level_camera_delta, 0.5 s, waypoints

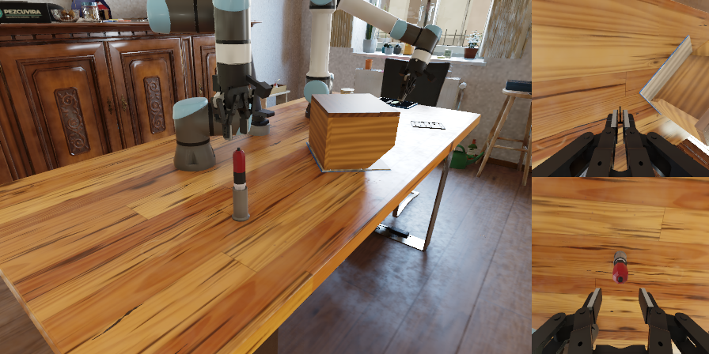R -69 243 782, 0 100 0, -59 0 -81, 52. L 588 310 1471, -38 89 -25, -57 -44 -69, 6. Camera 489, 0 43 90, 100 -1 0

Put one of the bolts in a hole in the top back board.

R500500500500500500500 L390438439541455524494
